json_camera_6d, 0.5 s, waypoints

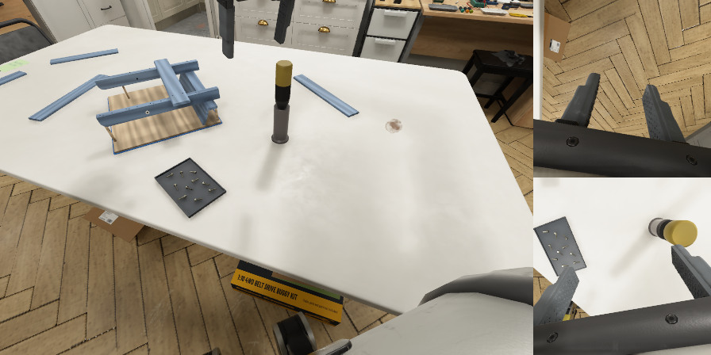R -19 -235 390, -15 52 84, 78 -47 42, 101. L -408 52 250, -25 60 76, -18 74 -65, 47. Base. Head -20 49. Camera 403, 0 -66 -76
{"right": {"position": [-0.019, -0.235, 0.390], "rotation": [-0.610, -0.718, 0.334, 0.779, -0.467, 0.419], "gripper": 0.101}, "left": {"position": [-0.408, 0.052, 0.250], "rotation": [0.952, 0.296, 0.080, -0.177, 0.743, -0.646], "gripper": 0.047}, "base": [0.000, 0.000, 0.000], "head": [-0.348, 0.857]}

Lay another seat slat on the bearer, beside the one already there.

{"right": {"position": [0.098, -0.294, 0.443], "rotation": [-0.562, -0.780, 0.277, 0.806, -0.441, 0.394], "gripper": 0.098}, "left": {"position": [-0.408, 0.052, 0.250], "rotation": [0.952, 0.296, 0.080, -0.177, 0.742, -0.646], "gripper": 0.047}, "base": [0.000, 0.000, 0.000], "head": [-0.348, 0.857]}
